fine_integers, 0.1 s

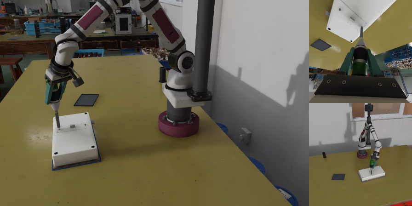R 475 -1 936, 33 -38 -86, 76 65 1, 37. Camera 314 918 1303, -20 -89 -41, -97 22 0
47454,-99,93570,11087,24004,-2929,3702

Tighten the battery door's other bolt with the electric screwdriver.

47200,-49,94988,11305,23922,-2985,0
